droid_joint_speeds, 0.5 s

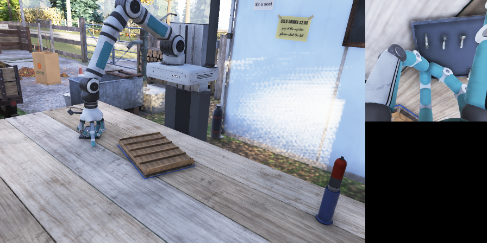R joints 1 54 99 -1 28 -168, 591 -6 767, 0 0 -100, -98 22 0, 0, tips 0 -7 133, 109 -35 133, 6 6 134, -6 6 133, -108 -36 133. Torso joints 715. Base. Camera 1206 1059 1293, -72 -60 -34, -65 75 5

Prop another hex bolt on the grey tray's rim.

[0.04, -0.01, 0.02, 0.00, -0.01, -0.04, 1.00, 0.000, 0.000, 0.000, 0.000, 0.000, 0.000, 0.000, 0.000, 0.000, 0.000, -0.002, 0.000, 0.012, 0.004, 0.009, 0.000, 0.000, 0.000, 0.000]
